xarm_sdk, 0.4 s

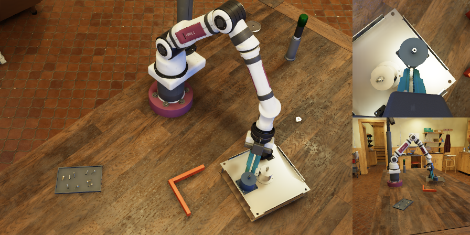R 427 -58 827, 15 -29 -95, -89 -46 0, 6. Camera 673 -657 1880, -42 44 -79, 70 71 2
arm.set_servo_cartesian([426.7, -58.3, 826.9, 180.0, -19.0, -62.8])
arm.set_gripper_position(65)

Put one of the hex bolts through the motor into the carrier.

arm.set_servo_cartesian([426.7, -58.3, 823.3, 180.0, -19.0, -62.8])
arm.set_gripper_position(224)
